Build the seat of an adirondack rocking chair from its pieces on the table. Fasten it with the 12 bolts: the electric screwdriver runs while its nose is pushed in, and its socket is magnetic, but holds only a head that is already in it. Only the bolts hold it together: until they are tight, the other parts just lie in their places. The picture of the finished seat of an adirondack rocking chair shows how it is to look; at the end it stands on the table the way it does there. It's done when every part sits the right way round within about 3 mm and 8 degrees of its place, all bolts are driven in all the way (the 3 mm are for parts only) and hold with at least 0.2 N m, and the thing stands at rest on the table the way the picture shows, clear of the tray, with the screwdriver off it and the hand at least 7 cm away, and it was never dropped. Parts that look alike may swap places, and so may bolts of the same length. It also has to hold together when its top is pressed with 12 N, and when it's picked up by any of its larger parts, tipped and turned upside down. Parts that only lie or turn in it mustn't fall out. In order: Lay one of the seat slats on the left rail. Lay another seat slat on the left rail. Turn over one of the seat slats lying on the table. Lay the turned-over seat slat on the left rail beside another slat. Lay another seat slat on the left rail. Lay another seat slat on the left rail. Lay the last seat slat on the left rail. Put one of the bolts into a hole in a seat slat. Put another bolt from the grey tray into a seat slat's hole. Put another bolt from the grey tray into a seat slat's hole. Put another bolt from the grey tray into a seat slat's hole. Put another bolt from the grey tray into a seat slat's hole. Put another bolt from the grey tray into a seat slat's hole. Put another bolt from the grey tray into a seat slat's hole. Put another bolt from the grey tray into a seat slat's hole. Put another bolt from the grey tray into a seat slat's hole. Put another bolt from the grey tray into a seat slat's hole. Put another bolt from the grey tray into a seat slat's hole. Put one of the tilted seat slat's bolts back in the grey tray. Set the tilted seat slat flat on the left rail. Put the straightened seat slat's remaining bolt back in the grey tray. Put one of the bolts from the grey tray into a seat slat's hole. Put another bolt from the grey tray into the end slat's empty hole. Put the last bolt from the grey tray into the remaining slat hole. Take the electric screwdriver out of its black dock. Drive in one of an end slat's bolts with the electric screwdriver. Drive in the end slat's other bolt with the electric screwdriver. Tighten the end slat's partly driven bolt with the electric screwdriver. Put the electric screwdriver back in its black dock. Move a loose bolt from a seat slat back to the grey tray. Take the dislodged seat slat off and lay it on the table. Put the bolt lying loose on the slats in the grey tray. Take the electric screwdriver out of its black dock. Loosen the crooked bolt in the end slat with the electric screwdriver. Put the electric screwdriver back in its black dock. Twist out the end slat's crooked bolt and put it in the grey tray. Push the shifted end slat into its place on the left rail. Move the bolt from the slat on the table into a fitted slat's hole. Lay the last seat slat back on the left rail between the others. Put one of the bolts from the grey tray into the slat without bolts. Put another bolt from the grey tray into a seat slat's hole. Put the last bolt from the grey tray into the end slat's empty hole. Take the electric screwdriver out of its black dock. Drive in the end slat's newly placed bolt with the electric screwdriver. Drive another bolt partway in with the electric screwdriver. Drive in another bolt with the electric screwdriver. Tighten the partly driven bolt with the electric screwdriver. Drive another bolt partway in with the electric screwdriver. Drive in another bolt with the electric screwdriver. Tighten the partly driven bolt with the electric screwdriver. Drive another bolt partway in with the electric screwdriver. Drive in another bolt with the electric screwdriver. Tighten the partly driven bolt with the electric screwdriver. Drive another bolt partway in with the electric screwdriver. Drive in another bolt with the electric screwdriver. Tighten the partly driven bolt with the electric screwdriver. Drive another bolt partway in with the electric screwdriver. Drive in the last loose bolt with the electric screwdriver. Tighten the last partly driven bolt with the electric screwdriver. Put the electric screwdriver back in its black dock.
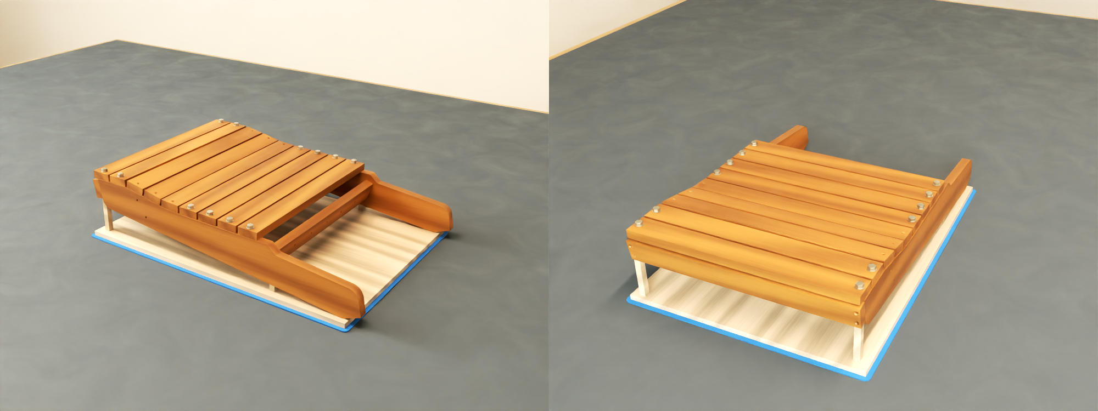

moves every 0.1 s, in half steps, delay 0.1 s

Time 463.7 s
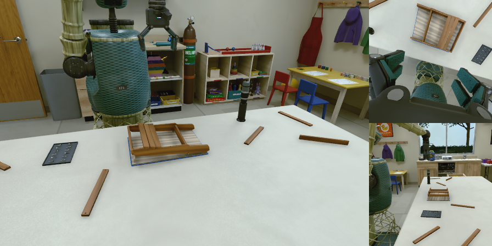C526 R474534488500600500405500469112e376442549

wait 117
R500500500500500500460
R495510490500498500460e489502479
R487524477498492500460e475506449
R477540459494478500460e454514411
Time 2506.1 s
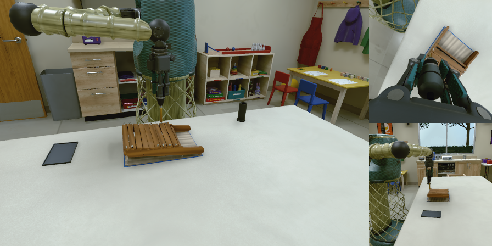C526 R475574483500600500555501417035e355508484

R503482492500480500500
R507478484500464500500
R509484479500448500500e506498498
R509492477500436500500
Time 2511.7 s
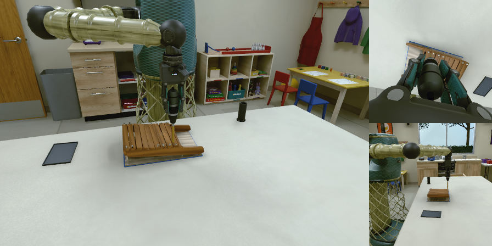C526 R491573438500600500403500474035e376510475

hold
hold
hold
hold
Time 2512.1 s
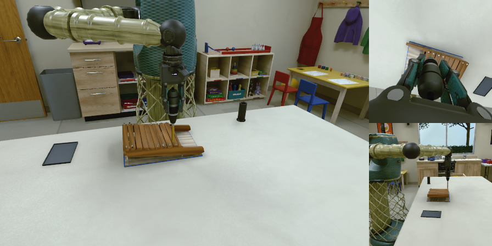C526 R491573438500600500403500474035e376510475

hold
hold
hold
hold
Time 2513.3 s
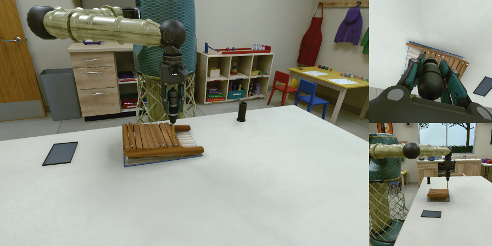C526 R491573438500600500403500474035e376510475

R488496493
R490504495
R496508496
R500506498
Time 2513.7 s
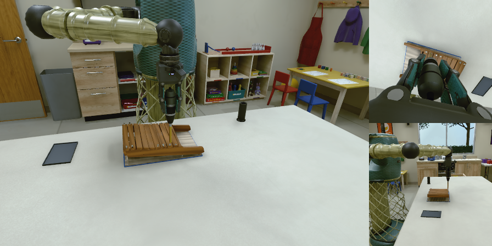C526 R488572437500600500403500474035e374510476

hold
R500500502
hold
hold
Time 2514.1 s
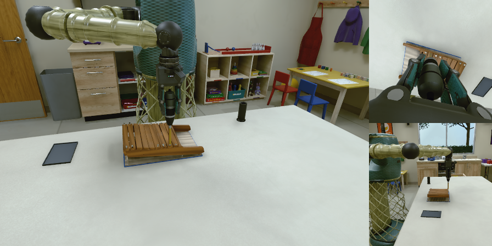C526 R488574436500600500403500474035e374510476

hold
hold
hold
hold
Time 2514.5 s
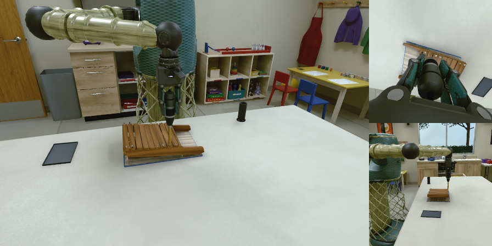C526 R488574436500600500403500474035e374510476

R500500500
hold
R502500500
hold
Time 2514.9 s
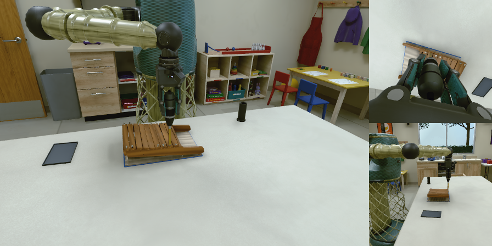C526 R488574436500600500403500474035e374510476

R504498500
R504498502
R502500504
R500500504
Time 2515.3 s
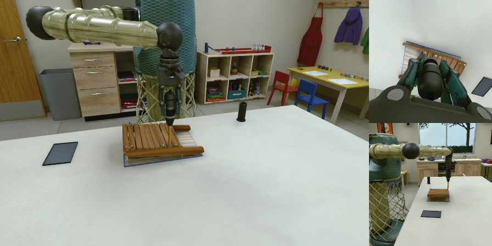C526 R488574436499600500403499474035e375510475

R498500504
R496500502
R496498498
R498496498
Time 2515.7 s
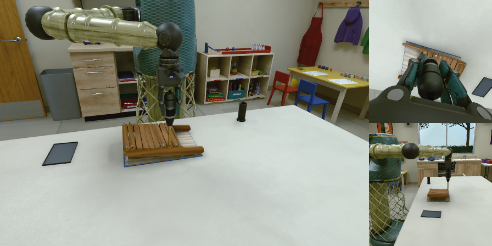C526 R488575437500600499403500474035e374510476

R500498498
R504498498500500502500
R504498500
hold
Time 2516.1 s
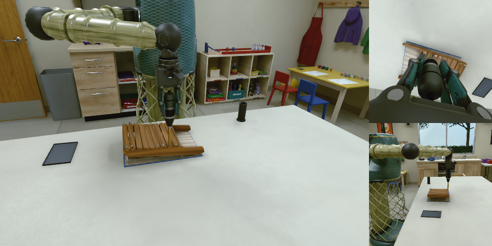C526 R487575436501600500403500474035e374511476

R500500504
hold
hold
R500502500
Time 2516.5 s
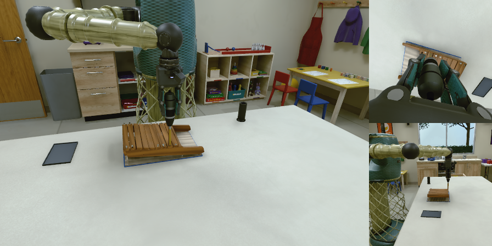C526 R488575437500600499403500474035e374510476

R500504500
R500506500
hold
hold
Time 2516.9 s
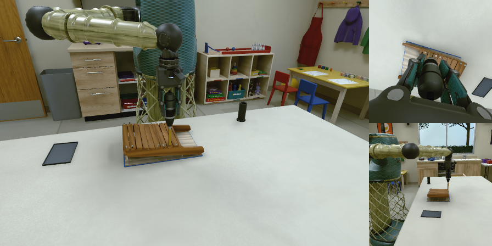C526 R488575436500600500403500474035e374510476

hold
hold
hold
hold
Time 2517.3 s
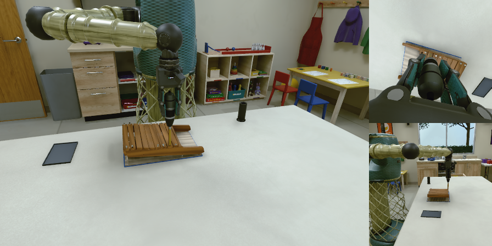C526 R488575436500600500403500474035e374510476

R500506500
R500508500
R500508500
R500508500
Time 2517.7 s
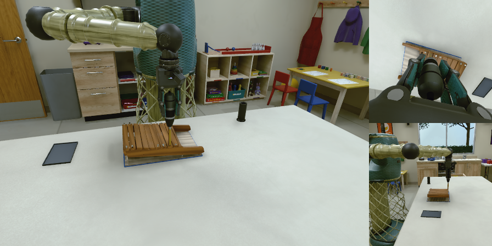C526 R488575436500600500403500474035e374511476

hold
hold
hold
R500508502
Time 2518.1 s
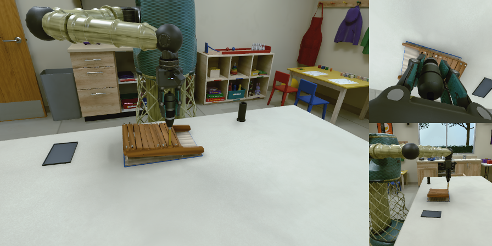C526 R488576436500600500403500474035e374511476

hold
hold
R500508500
hold
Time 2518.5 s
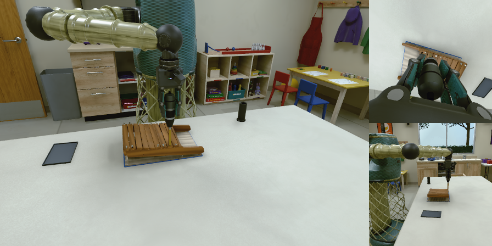C526 R488576437500600499403500474035e374511476

hold
hold
hold
R500508500
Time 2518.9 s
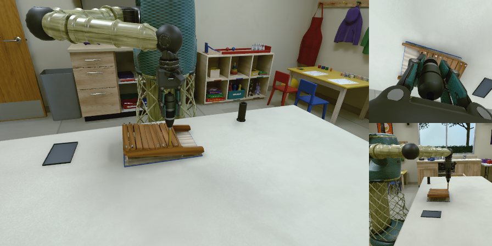C526 R488576437500600500403500474035e374511476

hold
hold
hold
hold
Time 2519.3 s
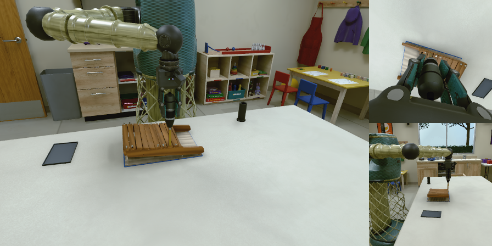C526 R488576436500600500404500474035e374511476

hold
hold
hold
hold
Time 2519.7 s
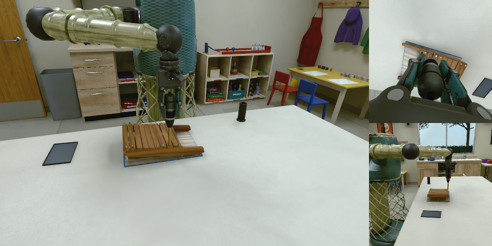C526 R488576436500600500403500474035e374511476

hold
R500502500
R500490500
R500484500
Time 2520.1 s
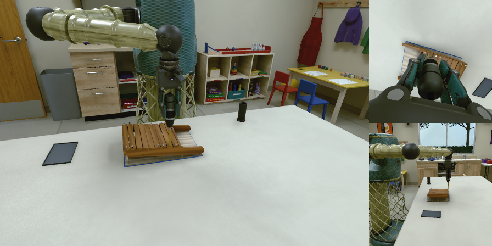C526 R488576436500600500403500474035e374511476

R500488502
R500490502
hold
hold
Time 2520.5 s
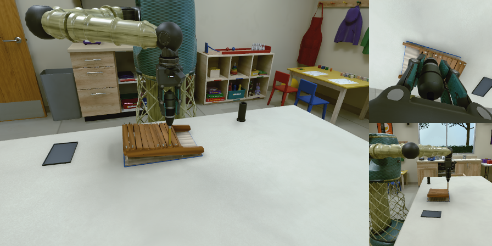C526 R488574437500600500403500474035e374510476

hold
hold
hold
hold
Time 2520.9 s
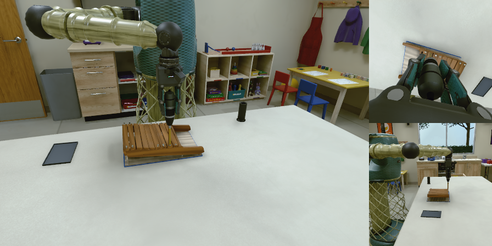C526 R488574436500600500403500474035e374510476

hold
hold
hold
hold
